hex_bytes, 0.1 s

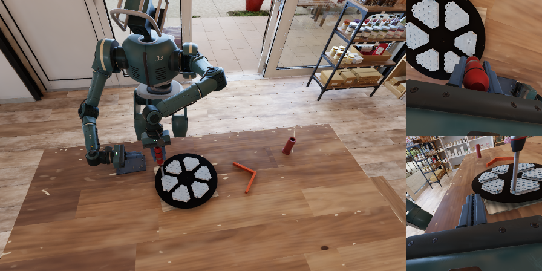R -280 883 635, 97 13 21, 21 0 -98, 2. L -160 774 547, 6 97 -25, -98 0 -22, 30. Base. Camera 983, 3 75 66, 100 -4 0

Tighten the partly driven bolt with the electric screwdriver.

800800800800800800FF77FD7FF807800800800FFF800800800
